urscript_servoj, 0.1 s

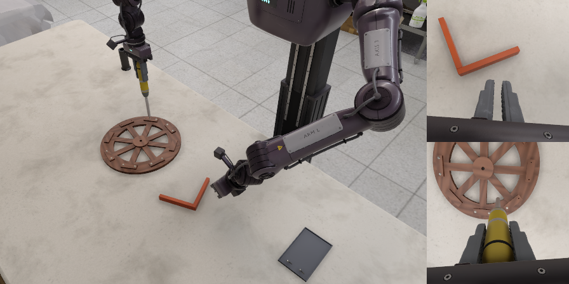R joints 41 88 -62 111 -64 -4 112, 373 -394 1001, 7 12 -99, -3 -99 -13, 29. L joints 56 38 -96 76 -39 12 30, 457 81 859, -3 -57 -82, -100 4 1, 9. Torso joints 894. Base. Camera 950 569 1739, -50 -51 -70, -71 70 -1
servoj([0.7207, 1.5284, -1.0865, 1.9304, -1.1234, -0.0682, 1.9602]) # right
rq_move(187) # right
servoj([0.9738, 0.6633, -1.6696, 1.3323, -0.6807, 0.2007, 0.5279]) # left
rq_move(233) # left
set_torso([0.894])
set_base([0.000, 0.000, 0.0000])

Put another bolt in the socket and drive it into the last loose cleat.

servoj([0.6882, 1.5639, -1.1063, 1.8955, -1.0906, -0.0916, 1.9359]) # right
rq_move(255) # right
servoj([1.0088, 0.7411, -1.6962, 1.3719, -0.7381, 0.1459, 0.5416]) # left
set_torso([0.895])
set_base([0.000, 0.000, 0.0003])
